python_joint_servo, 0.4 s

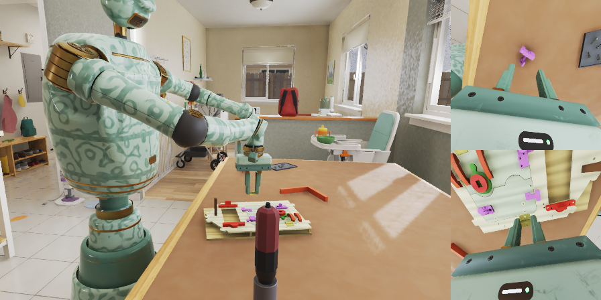R joints 69 2 -80 68 94 -106 -7, 485 28 79, 0 0 -100, -97 -26 0, 21. L joints 51 75 -63 87 105 -85 -40, 418 514 91, 0 -1 -100, 97 25 0, 45. Torso joints 339. Base. Camera 537 -912 410, -15 97 -20, 99 15 0
right.servo_j([1.198, 0.028, -1.400, 1.190, 1.649, -1.847, -0.118])
right.gripper.move(0.021)
left.servo_j([0.897, 1.316, -1.104, 1.521, 1.835, -1.492, -0.695])
left.gripper.move(0.045)
torso.move(0.339)
base.move(0.000, 0.000, 0.000)

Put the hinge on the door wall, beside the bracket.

right.servo_j([1.143, -0.019, -1.409, 1.083, 1.555, -1.751, -0.204])
right.gripper.move(0.012)
left.servo_j([0.897, 1.315, -1.105, 1.522, 1.829, -1.492, -0.691])
